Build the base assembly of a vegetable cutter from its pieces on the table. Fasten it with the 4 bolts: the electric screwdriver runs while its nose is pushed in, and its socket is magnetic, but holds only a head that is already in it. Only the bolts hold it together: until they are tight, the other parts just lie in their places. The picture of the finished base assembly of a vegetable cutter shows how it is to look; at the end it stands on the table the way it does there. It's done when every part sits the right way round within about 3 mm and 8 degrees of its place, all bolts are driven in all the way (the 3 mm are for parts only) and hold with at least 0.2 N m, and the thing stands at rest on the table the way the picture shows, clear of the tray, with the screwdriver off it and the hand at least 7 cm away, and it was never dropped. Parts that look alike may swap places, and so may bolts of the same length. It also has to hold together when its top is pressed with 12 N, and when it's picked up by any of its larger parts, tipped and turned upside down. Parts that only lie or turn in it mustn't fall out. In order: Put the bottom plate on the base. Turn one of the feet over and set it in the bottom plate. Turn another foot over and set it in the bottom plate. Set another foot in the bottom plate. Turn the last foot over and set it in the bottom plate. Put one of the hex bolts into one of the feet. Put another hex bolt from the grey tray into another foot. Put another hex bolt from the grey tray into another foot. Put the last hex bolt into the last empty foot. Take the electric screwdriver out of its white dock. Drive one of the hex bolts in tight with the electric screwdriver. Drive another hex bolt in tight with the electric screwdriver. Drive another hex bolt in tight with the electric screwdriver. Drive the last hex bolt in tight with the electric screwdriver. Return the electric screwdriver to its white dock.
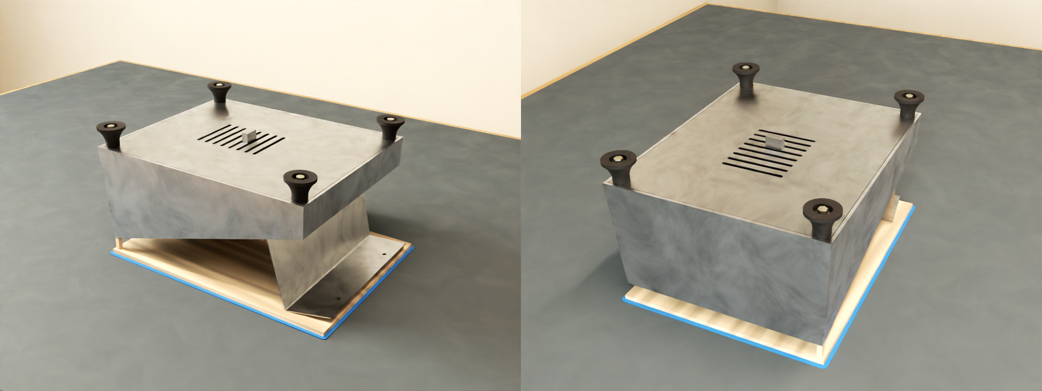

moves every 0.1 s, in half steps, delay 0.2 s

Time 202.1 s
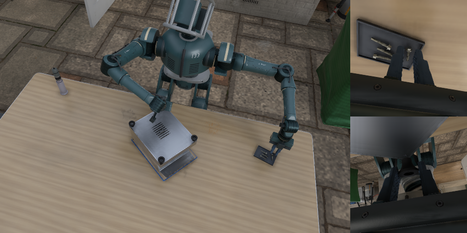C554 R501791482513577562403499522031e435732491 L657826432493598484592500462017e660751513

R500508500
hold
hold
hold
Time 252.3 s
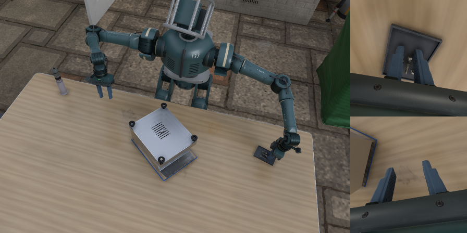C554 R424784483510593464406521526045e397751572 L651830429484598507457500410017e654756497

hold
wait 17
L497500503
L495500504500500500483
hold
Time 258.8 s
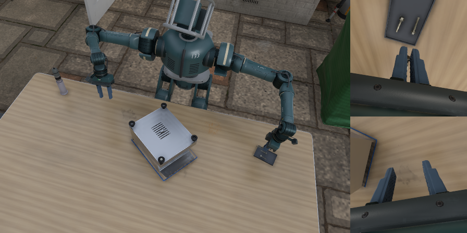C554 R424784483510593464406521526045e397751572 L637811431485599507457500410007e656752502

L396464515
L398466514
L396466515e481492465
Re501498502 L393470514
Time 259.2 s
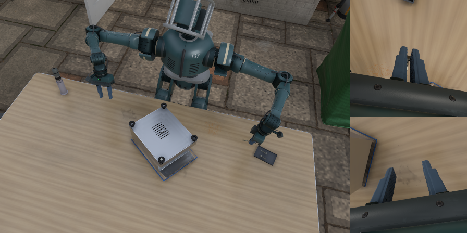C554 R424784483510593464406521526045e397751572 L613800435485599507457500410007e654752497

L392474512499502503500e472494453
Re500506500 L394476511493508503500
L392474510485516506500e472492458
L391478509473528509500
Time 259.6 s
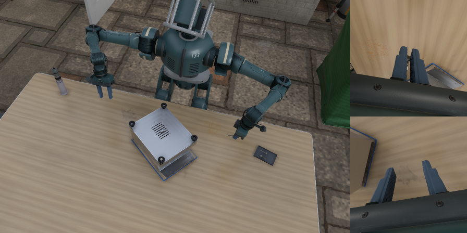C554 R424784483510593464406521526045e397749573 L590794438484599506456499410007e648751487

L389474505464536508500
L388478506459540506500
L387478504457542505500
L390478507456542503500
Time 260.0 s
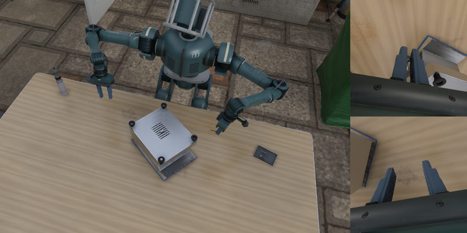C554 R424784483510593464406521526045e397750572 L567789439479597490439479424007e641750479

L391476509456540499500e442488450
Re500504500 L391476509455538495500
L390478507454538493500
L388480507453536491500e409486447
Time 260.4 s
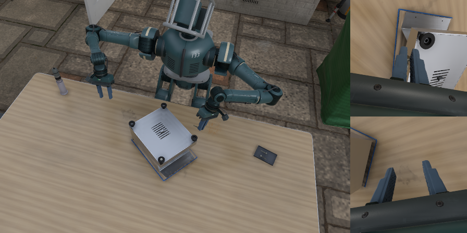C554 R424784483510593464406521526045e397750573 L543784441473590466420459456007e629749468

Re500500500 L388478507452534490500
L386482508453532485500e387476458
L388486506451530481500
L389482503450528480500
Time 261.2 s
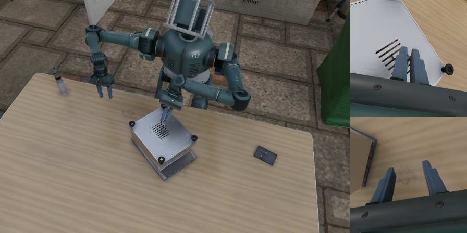C554 R424784483510593464406521526045e397751572 L498777443465561429406472522007e587740455

L391488513449516471500
L394492511456512473500
L411498509467508479500
L438508506482504488500
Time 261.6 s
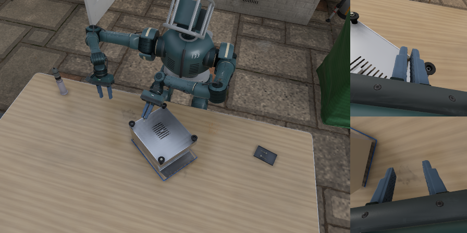C554 R424784483510593464406521526045e397751572 L472773446464537414409507541007e553733463

L467516503492502497500
L487526501
L499526498
L502516499502500499500
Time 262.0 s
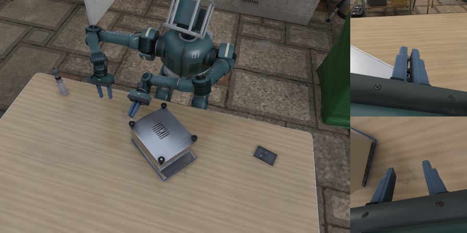C554 R424784483510593464406521526045e397751572 L460775448465528411411520542007e544734467

hold
hold
hold
hold
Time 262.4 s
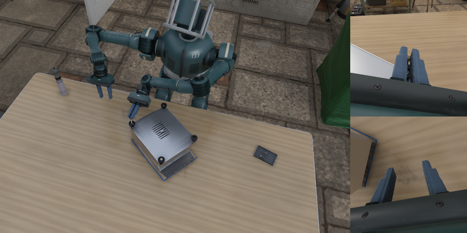C554 R424784483510593464406521526045e397751572 L460778448465529411411520542007e543736468

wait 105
L500502500
L502506499500500504500
L502508499
L502508499502500504500
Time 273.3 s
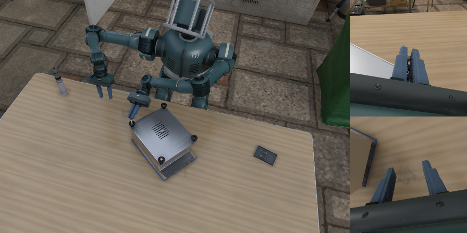C554 R424784483510593464406521526045e397751572 L460778448464529411411519542007e544736467

L503506501
L503506501
L500506500
L499506498
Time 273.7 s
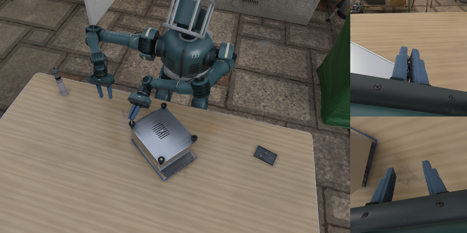C554 R424784483510593464406521526045e397751572 L461780448464528411411517542007e544737467

L500508500
L500510500
L500510500
L500510500
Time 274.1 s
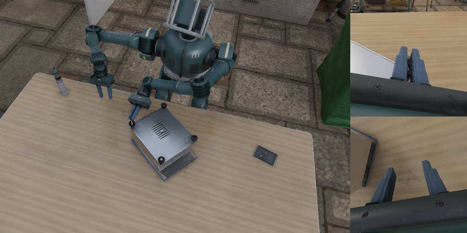C554 R424784483510593464406521526045e397751572 L461782448464528411411517542007e544738467

L500510500
L500510500
L500508500
L500506500
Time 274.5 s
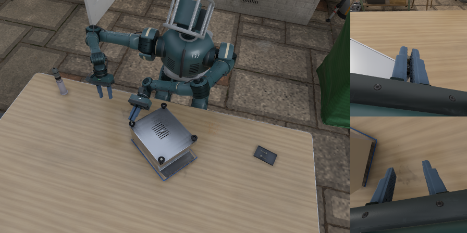C554 R424784483510593464406521526045e397751572 L461784447464528411411517542007e543739467

L500506500
L500506500
L500506500
L500506500
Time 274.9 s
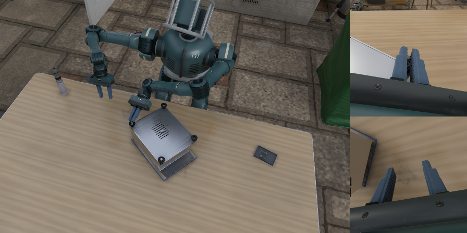C554 R424784483510593464406521526045e397751572 L461785448464528411411517542007e543739467

hold
hold
L500500500
hold
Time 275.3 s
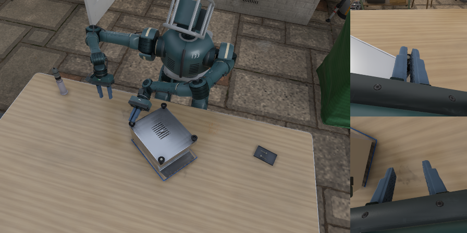C554 R424784483510593464406521526045e397751572 L461786448464528411411517542007e543740467

Le474432532
hold
hold
hold
hold
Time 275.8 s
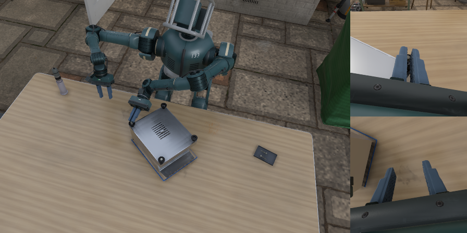C554 R424784483510593464406521526045e397750572 L460786448464528411411517542007e539731471

hold
hold
hold
hold
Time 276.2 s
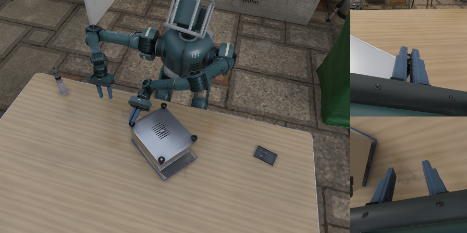C554 R424784483510593464406521526045e397750572 L461786448464528411411517542007e540731471

hold
hold
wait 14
L500500500500500500515
hold
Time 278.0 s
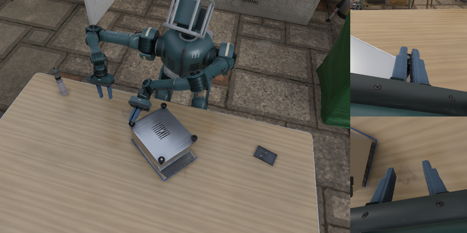C554 R424784483510593464406521526045e397750572 L460786448464528411411517542007e540731471

hold
hold
hold
hold
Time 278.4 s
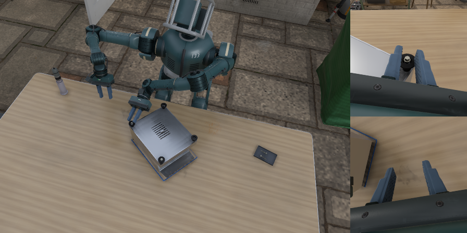C554 R424784483510593464406521526045e397750572 L461786448464528411411517542022e540731471

hold
hold
hold
hold
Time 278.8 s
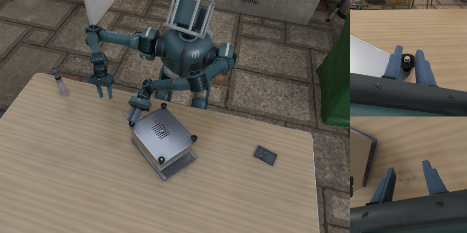C554 R424784483510593464406521526045e397750572 L461786448464528411411517542022e540731471

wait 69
L500490500500500500495
L500472500
L514454498502498506500
L537440495507496512500
L566440492517490521500
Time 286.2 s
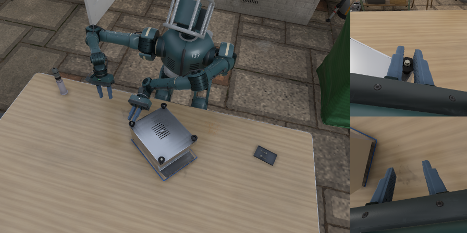C554 R424784483510593464406521526045e397750572 L461782448464528411411516542017e540730471

L587448490526484532500
L594462487533478543500
L594474487538472549500
L590484488539470551500
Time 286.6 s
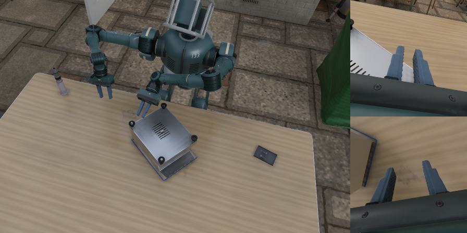C554 R424784483511593464406521526045e397750572 L478770446466536413406488532017e560722463

L595486489539466551500
L595488489537464547500
L595492489537462547500
L595498489537460547500
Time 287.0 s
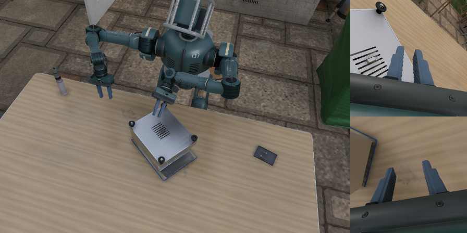C554 R424784483511593464406521526045e397750572 L495767444469546417412453507017e576725458

L594498487536460546500
L596498486534458544500
L599502487533456543500
L599504489532454541500
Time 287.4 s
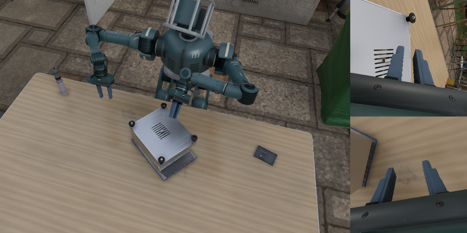C554 R424784483511593464406521526045e397750572 L518765441475559424440428464017e603734458

L599504489532452541500
L599506489530450540500
L601508488529448538500
L598512490527448534500
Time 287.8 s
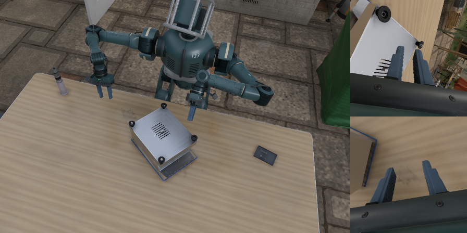C554 R424784483511593464406521526045e397750572 L539766439480570431482428433017e623741465

L598514490527448534500
L598516490527446534500
L598516490526444530500
L598516490525442529500
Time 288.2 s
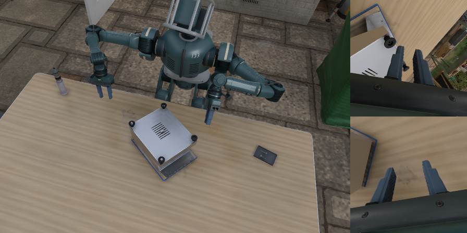C554 R424784483510593464406521526045e397750572 L560769437486579440527444421017e640746477

L596520491523440529500
L595524493522440528500
L597526494521438524500
L595528495520438522500
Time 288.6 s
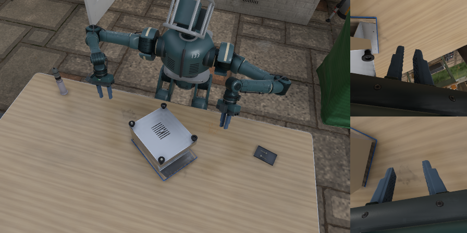C554 R424784483510593464406521526045e397750572 L581773435492586450569468435017e651748491

L593532494519438520500
L593534494519436520500
L592538492517434519500
L588542494515434515500
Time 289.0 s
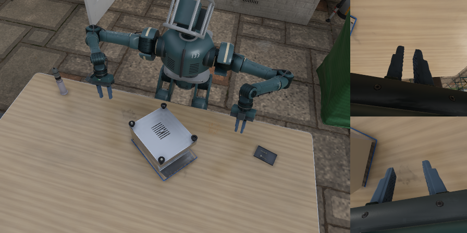C554 R424784483510593464406521526045e397750572 L601780434499592461595489471017e657749502

L588546494516434513500
L584552493514434512500
L575556493512434508500
L566562492511434506500
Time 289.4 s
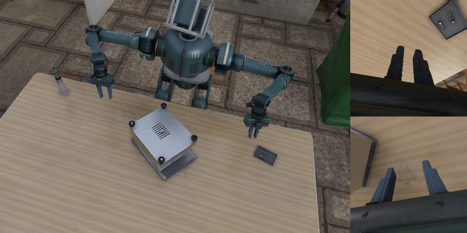C554 R424784483510593464406521526045e397750572 L619790432505596472598501519017e659749508

L558568493511436506500
L552578496508442503500
L549590497507448501500
L536592498504462500500
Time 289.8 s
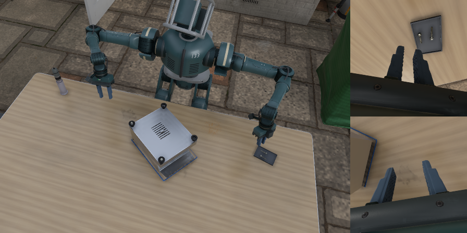C554 R424784483510593464406521526045e397750572 L632804431511598484579501561017e658750508

L522586500502476499500
L511568500500488500500
L504548498
L500528500
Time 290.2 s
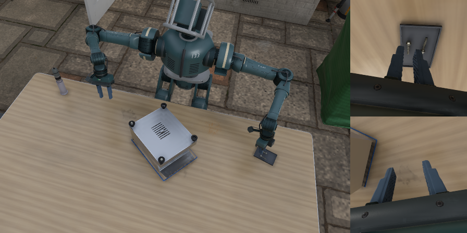C554 R424784483510593464406521526045e397750572 L638822431513598489565500576017e658753505

L498512501
hold
hold
hold
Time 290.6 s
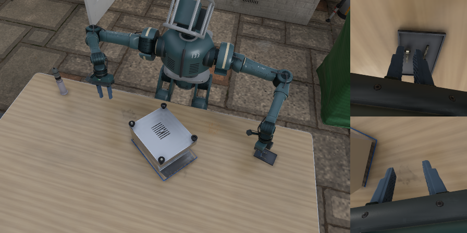C554 R424784483510593464406521526045e397750572 L638826431513598489565500576017e657754505

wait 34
L500502500
L502508499
L503514501
L501516502
L501512502
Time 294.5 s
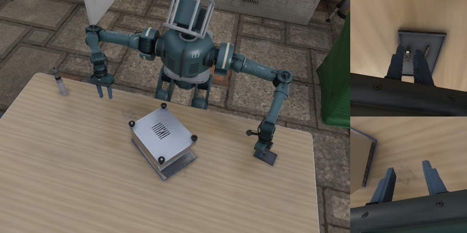C554 R424784483510593464406521526045e397750572 L638828431513598489565500576017e657754504

L502506504
L502502506
L502502506
L502502506
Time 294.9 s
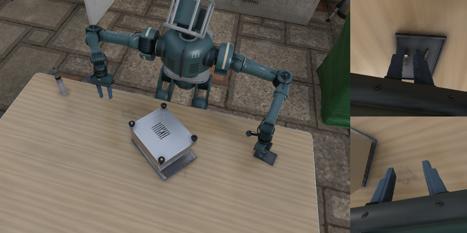C554 R424784483510593464406521526045e397750572 L638829431513598489565500576017e657754505

L502506504
L501508502
hold
hold
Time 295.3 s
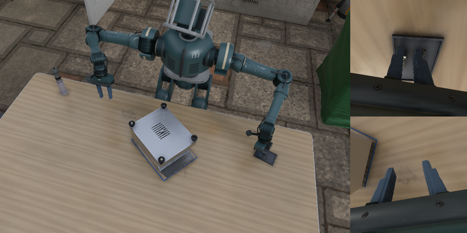C554 R424784483510593464406521526045e397750572 L639830432513598489565500576017e658754505

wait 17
L502500499
L504502498500500500483
hold
hold
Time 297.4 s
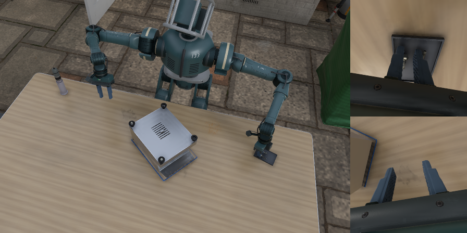C554 R424784483510593464406521526045e397750572 L639831432513598488565500576014e658754505

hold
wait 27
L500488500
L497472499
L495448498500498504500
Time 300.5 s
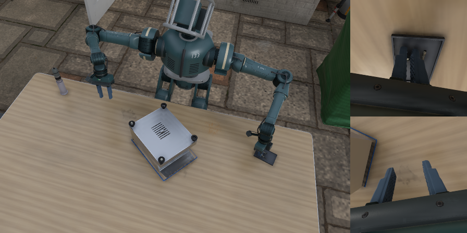C554 R424784483510593464406521526045e397750572 L639831432513598488565500576008e658754505

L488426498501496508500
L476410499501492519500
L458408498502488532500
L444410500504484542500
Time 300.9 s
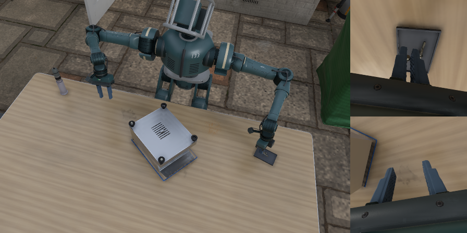C554 R424784483510593464406521526045e397750572 L637818432509599489563503578008e658751508

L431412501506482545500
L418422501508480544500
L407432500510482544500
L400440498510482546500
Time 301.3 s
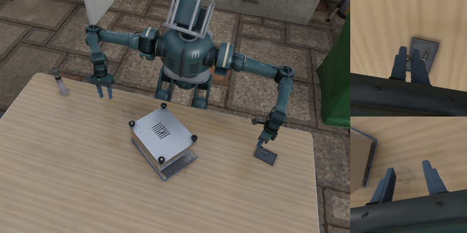C554 R424784483510593464406521526045e397750572 L627801432485598491552516584009e659750508

L398444499512484545500
L393450499514484544500
L392456500516484543500
L391462498516486543500
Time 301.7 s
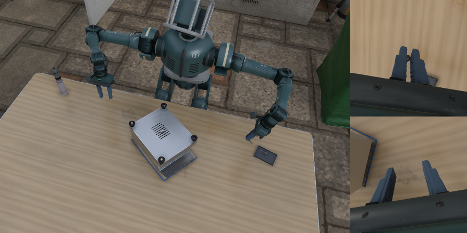C554 R424784483510593464406521526045e397750572 L606787432455589494534523591008e657751504

L389464499518488542500
L387468499520488544500e486508471
L388470501520488544500
L390476500520490544500
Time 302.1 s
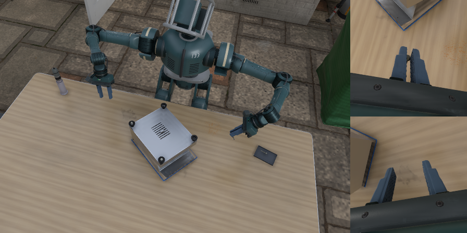C554 R424784483510593464406521526045e397750572 L579778431428569498515518597008e654753497

L389482499522492543500
L393490497522494538500
L399498497519496535500
L419508497513498525500e473526466
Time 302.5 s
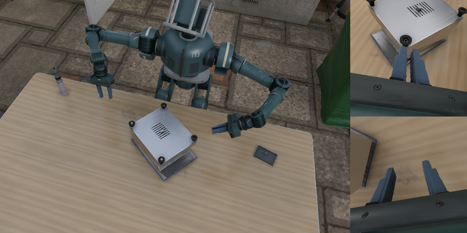C554 R424784483510593464406521526045e397750573 L556773431410544502505505600008e649759489

L448518496507498512500
L474522496
L491526499
L498522501
